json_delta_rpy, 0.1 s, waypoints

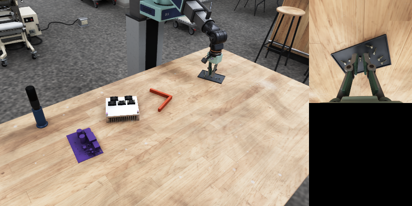R 646 -138 34, 0 5 -100, -100 -6 0, 12. Base. Camera 1339 -1187 723, -59 52 -61, 64 77 4

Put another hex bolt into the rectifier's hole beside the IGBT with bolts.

{"arm": {"position": {"x": -0.1, "y": -0.1, "z": 0.0}, "rotation": {"roll": 0.0, "pitch": -0.1, "yaw": -0.4}, "grip": 0.13}, "base": {"forward": 0.0, "left": -0.3, "turn_left": 0.0}}
